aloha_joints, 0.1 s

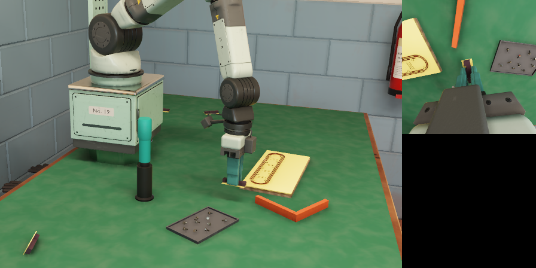R joints 21 51 -8 110 17 20 -33, 402 -236 66, 0 0 -100, -16 -99 0, 13. Camera 577 -1385 552, -21 93 -31, 97 24 4
[0.365, 0.892, -0.136, 1.913, 0.301, 0.352, -0.573, 0.13]

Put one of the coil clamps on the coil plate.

[0.258, 0.889, -0.132, 1.935, 0.317, 0.337, -0.506, 0.09]
